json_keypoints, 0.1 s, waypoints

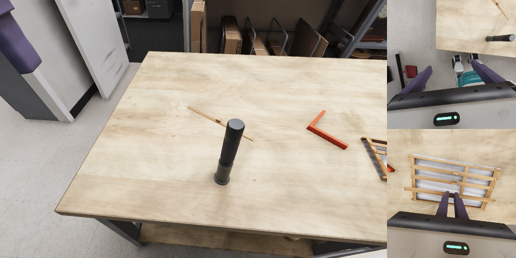R 277 -766 72, -1 0 -100, -40 -91 1, 17. L 325 184 415, 0 1 -100, 0 -100 -1, 128. Base. Camera 148 -13 485, 66 -11 -74, -16 -99 0
{"right": {"points": [278.9, -765.4, 191.6, 284.8, -748.8, 71.5, 270.0, -782.3, 71.7]}, "left": {"points": [324.5, 183.2, 535.3, 324.6, 110.1, 414.8, 324.6, 258.1, 415.9]}, "base": [0.0, 0.0, 0.000]}

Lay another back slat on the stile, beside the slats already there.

{"right": {"points": [276.6, -768.6, 175.5, 278.9, -760.4, 55.4, 271.0, -778.8, 55.6]}, "left": {"points": [324.8, 183.0, 535.3, 324.8, 110.0, 414.7, 324.8, 258.0, 415.9]}}
